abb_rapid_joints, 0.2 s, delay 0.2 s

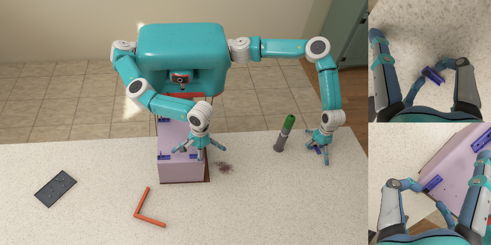R joints 100 3 -47 41 72 -107 -126, 534 47 193, 0 0 -100, -100 -1 0, 40, tips 0 -27 111, 96 0 109, 0 27 111, -96 0 109. L joints 93 93 -125 84 -65 53 94, 399 608 0, 0 0 -100, -15 99 0, 30, tips 0 22 112, 95 0 110, 0 -22 111, -96 0 109. Torso joints 334. Base. Camera 1151 -21 1088, -65 2 -76, 3 100 -1
T_ROB_R: MoveAbsJ [100.4,3.4,-47.3,40.8,71.9,-107.1,-126.2], vmax, fine, tool0;
T_ROB_R: g_MoveTo 40.4;
T_ROB_R: Set_thumb [0.0,-27.0,110.9];
T_ROB_R: Set_index [96.0,0.0,108.6];
T_ROB_R: Set_middle [0.0,26.8,110.8];
T_ROB_R: Set_ring [-96.2,0.0,108.6];
T_ROB_L: MoveAbsJ [92.9,92.7,-125.4,84.1,-64.9,53.1,94.3], vmax, fine, tool0;
T_ROB_L: g_MoveTo 30.1;
T_ROB_L: Set_thumb [0.0,22.0,111.5];
T_ROB_L: Set_index [94.9,0.0,109.8];
T_ROB_L: Set_middle [0.0,-21.6,110.8];
T_ROB_L: Set_ring [-96.2,0.0,108.6];
Set_torso [334.1];
Set_base [0.0,0.0,0.0];

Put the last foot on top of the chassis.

T_ROB_R: g_MoveTo 40.2;
T_ROB_R: Set_thumb [0.0,-27.1,111.7];
T_ROB_R: Set_index [96.2,0.0,108.4];
T_ROB_R: Set_middle [0.0,26.9,110.7];
T_ROB_R: Set_ring [-96.1,0.0,108.7];
T_ROB_L: MoveAbsJ [92.8,92.6,-125.4,84.1,-64.9,52.9,94.4], vmax, fine, tool0;
T_ROB_L: g_MoveTo 17.7;
T_ROB_L: Set_thumb [0.0,15.6,110.9];
T_ROB_L: Set_index [95.9,0.0,108.8];
T_ROB_L: Set_middle [0.0,-13.8,111.0];
T_ROB_L: Set_ring [-96.5,0.0,108.4];
